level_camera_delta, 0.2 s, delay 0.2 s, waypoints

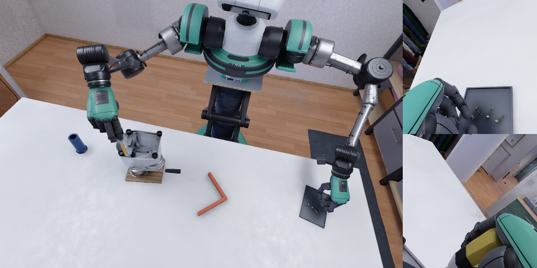R -224 527 391, 1 99 -17, 29 -16 -94, 26, tips 15 24 124, 24 65 125, 6 64 125, -10 44 56, -22 42 51. L 511 817 300, -19 98 -2, -9 0 100, 2, tips 18 -35 106, 18 -60 108, 6 -43 74, -10 -40 66, -21 -39 60. Base. Camera 851, 4 80 60, 100 -5 0

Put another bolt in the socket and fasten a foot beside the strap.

R502482500500500500485t503528491i497485495m500487494r500500500l500500500 L500499501500500500499t500499500i500500500m500500499r500500500l500501499 B500500500
